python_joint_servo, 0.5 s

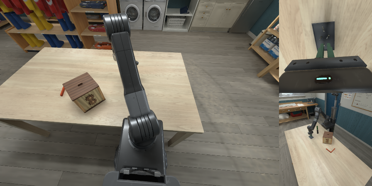R joints -23 59 74 0 47 -77, 616 160 48, 0 0 -100, -99 -16 0, 10. Torso joints 470. Base. Camera -94 6 743, 59 4 -81, 7 -100 0
arm.servo_j([-0.393, 1.032, 1.288, -0.002, 0.821, -1.338])
arm.gripper.move(0.010)
torso.move(0.470)
base.move(0.000, 0.000, 0.000)

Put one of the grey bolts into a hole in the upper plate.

arm.servo_j([-0.388, 1.036, 1.272, -0.003, 0.835, -1.252])
